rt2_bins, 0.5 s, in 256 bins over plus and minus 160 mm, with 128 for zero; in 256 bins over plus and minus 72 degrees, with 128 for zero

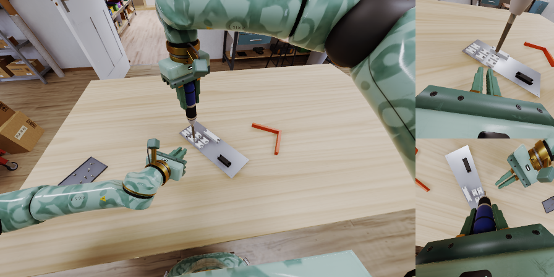R 532 0 256, 1 0 -100, -54 84 -1, 33. L 485 48 79, 78 -41 -47, -47 -89 0, 9. Base. Camera 179 -9 519, 62 -8 -78, -12 -99 0

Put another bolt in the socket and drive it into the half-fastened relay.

0 137 111 91 128 128 164 202 125 214 118 146 160 135 235 128 128 128
